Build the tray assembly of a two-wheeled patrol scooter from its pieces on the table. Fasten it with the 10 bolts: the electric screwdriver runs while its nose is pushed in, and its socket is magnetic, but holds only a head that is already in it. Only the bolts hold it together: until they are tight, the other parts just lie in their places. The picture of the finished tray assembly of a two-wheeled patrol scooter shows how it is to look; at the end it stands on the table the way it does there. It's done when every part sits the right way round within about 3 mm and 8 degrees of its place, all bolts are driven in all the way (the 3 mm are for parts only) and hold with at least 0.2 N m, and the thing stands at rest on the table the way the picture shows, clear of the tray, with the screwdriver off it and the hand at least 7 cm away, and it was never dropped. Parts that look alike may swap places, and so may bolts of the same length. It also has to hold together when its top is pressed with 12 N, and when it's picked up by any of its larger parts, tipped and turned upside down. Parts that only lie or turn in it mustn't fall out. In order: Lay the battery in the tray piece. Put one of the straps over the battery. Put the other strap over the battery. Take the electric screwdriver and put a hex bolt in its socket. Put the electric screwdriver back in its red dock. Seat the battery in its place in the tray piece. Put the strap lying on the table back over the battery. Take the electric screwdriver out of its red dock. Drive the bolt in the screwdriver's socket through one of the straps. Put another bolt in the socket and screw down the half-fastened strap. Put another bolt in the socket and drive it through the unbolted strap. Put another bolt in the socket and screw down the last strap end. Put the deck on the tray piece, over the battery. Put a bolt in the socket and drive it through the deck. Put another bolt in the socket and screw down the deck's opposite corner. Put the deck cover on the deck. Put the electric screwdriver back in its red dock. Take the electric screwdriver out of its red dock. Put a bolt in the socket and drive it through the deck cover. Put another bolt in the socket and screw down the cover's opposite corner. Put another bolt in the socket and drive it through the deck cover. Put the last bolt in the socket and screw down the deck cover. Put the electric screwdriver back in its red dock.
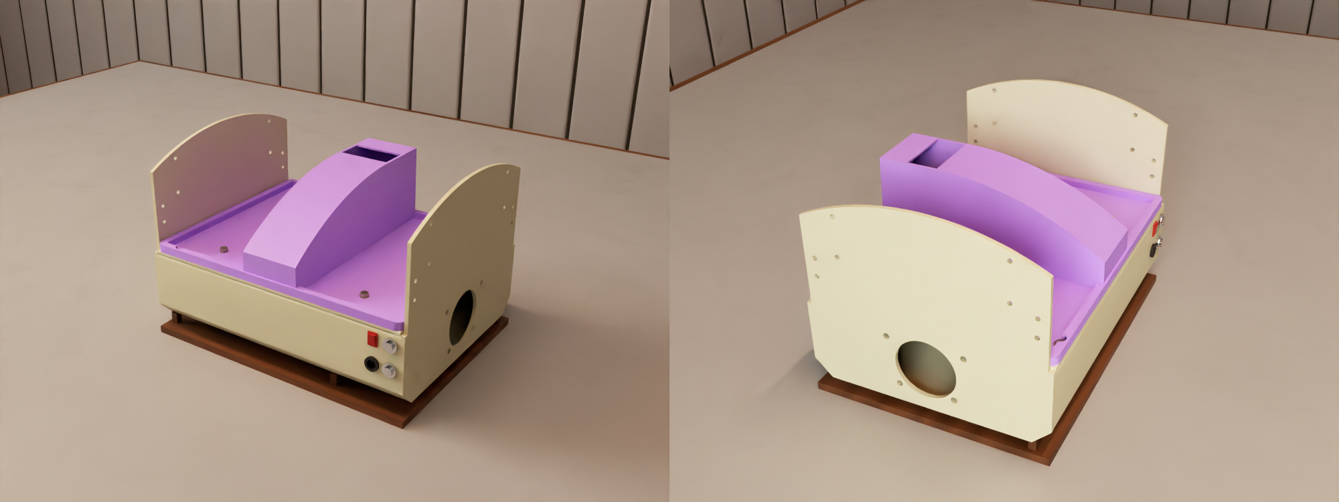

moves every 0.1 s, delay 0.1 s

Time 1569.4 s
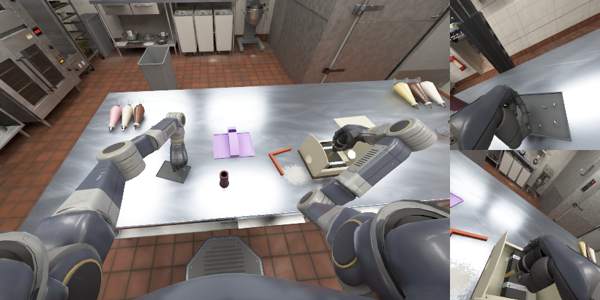C554 R617621349500600505509495600026t515528623i523568625m506571625r490543556l479542551e574622284 L440665342480598490463502593000t518462606i520449607m506456564r490458558l479459552e430591304

R489458523501499500500 L509490502499464503500
R488458523 L508490503499464503500
R487459522 L507491503498464502500e483500495
R483461522 L508491503497464502500
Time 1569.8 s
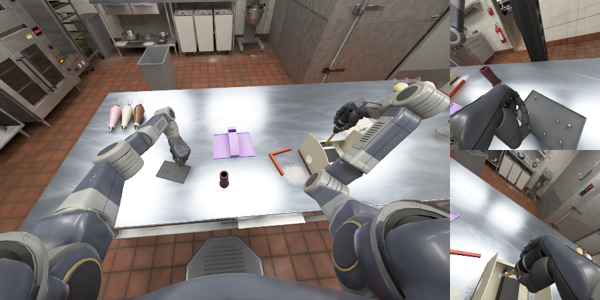C554 R613604359499600505508495600026t515528623i523568625m506571625r490543556l479542551e578611295 L444661344485596477419501559000t518462606i520449607m506456564r490458558l479459552e425591302

R479464522500499500500 L508490504497464502500
R469473520500498500500t503530488 L507490504497464501500
R460482517501498500500 L506491504497464501500
R455490513501498500500 L506491504496464500500e475512478
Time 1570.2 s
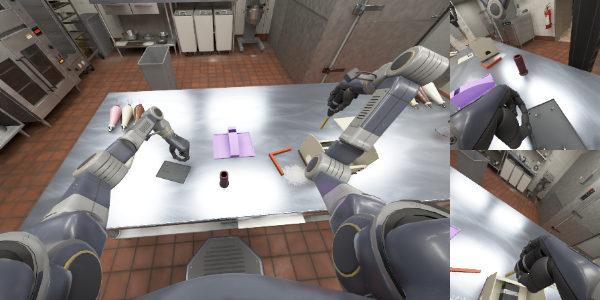C554 R599592369499600505506495600026t515528623i523568625m506571625r490543556l479542551e575603303 L448657346498594467400500507000t518462606i520449607m506456564r490458558l479459552e413597294

R454495510501497500500 L507489504495464499500
R454498508501497500500 L508488504493465498500
R455498507501498501500 L509488505492465497500
R455498507500497501500 L509489505491465495500e489514478
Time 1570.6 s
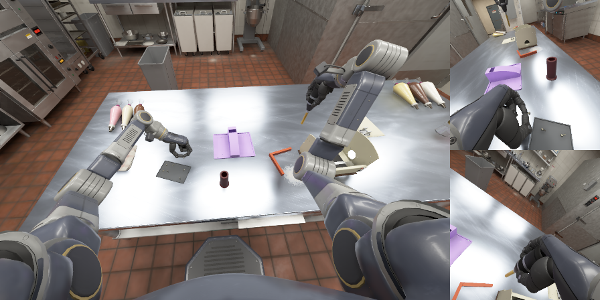C554 R579591373498600506502494600026t515528623i523568625m506571625r490543556l479542551e566605305 L453652348520590462411501454000t518462606i520449607m506456564r490458558l479459552e405603283

R454498506500497501500 L509490506490466493500
R454498504501498501500 L511490507490467490500t500497499
R454499503501498500500 L513490508489469487500
R454499501500497500500 L515490509489471483500e505519481
